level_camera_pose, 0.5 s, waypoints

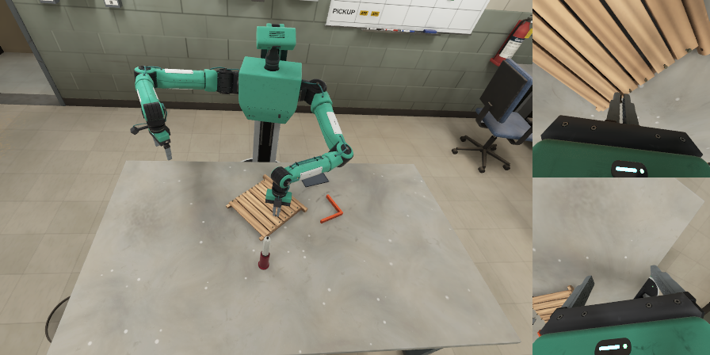R -408 875 961, 0 100 1, -65 0 76, 106. L 125 1041 757, -1 99 -17, 99 -1 -14, 6. Base. Camera 1127, 6 73 68, 100 -8 0
R398719490500600501435500576106 L531760439499599483599499486006 B500500500

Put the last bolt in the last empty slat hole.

L521765424490592462596499472000
